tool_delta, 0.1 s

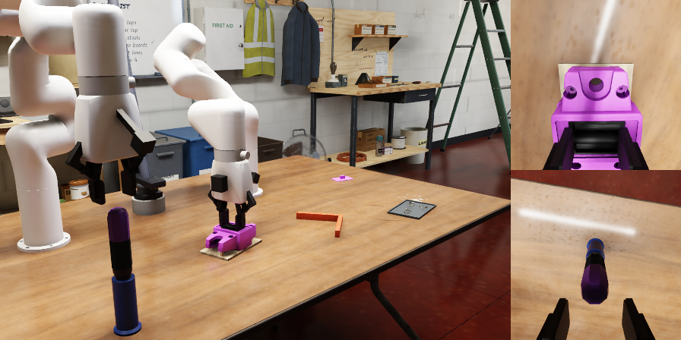R -236 209 759, 0 100 0, -66 0 -75, 50. L -64 396 1120, 0 100 1, 82 0 -57, 42. Camera 472, 0 24 97, 100 2 0

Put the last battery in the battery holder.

R500500500500500500501 L500500500500500500490
